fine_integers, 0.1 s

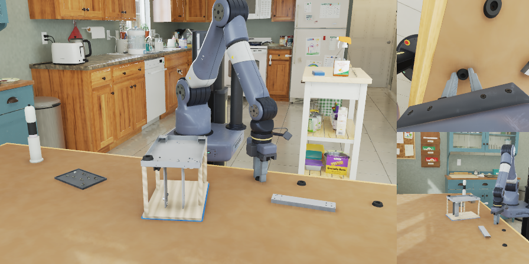R 306 310 12, 0 0 -100, 78 63 0, 28. Base. Camera 1422 453 484, -92 -29 -28, -30 95 0
30593,31033,1202,13473,28361,-12,2750,0,0,0

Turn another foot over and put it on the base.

30562,30995,1888,13492,28342,-59,13,0,0,0
